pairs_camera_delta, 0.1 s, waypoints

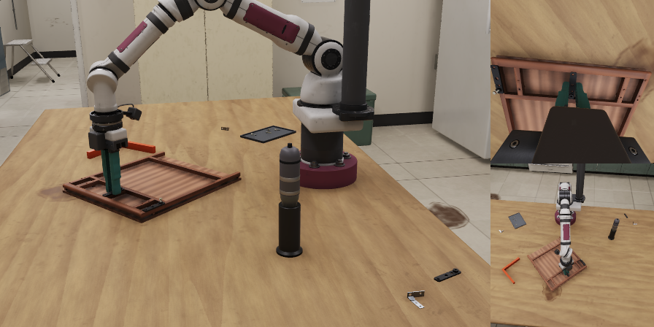R -292 54 1282, 1 95 32, -77 -20 61, 11. Camera 1254, -2 -95 -33

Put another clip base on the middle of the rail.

position x=+0 y=+0 z=+0 rotation rx=-0.1 ry=+0.1 rz=+0.4 grip=+9
